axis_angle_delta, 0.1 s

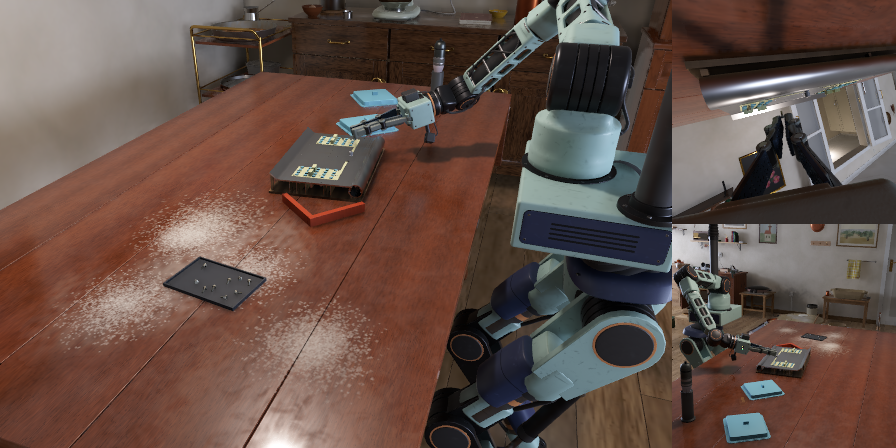R 499 -329 81, 82 50 -28, -52 86 0, 6. Base. Camera 107 933 554, 30 -82 -49, -94 -34 0

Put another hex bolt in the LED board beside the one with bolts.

position: 1.1 -1.3 -0.8; rotation: 0.18 -0.89 -0.42 0.4; gripper: 0.0
base: 0.0 0.0 0.0
